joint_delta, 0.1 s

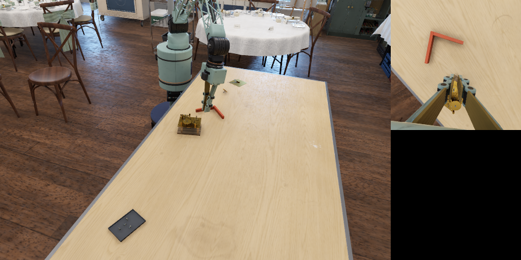R joints 80 49 82 -11 47 -98, 150 -906 111, -13 -6 -99, 43 -90 0, 11. Torso joints 57. Base. Camera -45 -2132 867, 9 80 -59, 100 -9 2

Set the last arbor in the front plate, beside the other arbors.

R500499500500500500540
